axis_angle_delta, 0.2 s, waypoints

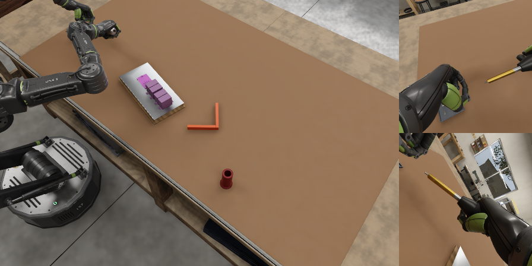R 611 -141 890, 41 -26 -87, 90 27 35, 0, tips 36 63 103, 20 35 72, 5 34 72, -9 30 68, -20 29 66. L 591 50 871, -20 -43 -88, -97 -2 23, 0, tips 17 -41 106, 19 -51 107, 6 -44 68, -10 -41 61, -22 -40 55. Base. Camera -36 -1171 1863, 42 35 -84, 64 -77 0

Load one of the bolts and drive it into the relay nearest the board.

right position: -2.5 -8.4 2.4; rotation: -0.97 0.12 -0.23 13.9; thumb: -0.2 1.0 -0.6; index: 0.2 0.8 -1.9; middle: 0.1 0.7 -2.1; ring: -0.1 0.9 -2.2; little: -0.2 1.0 -1.8
left position: 0.9 4.3 -3.4; rotation: 0.58 -0.27 0.77 15.2; thumb: 0.0 0.6 0.1; index: -0.1 -0.8 0.1; middle: 0.0 0.0 0.3; ring: 0.0 0.1 0.6; little: 0.0 0.0 0.3
base: 0.0 0.0 0.0
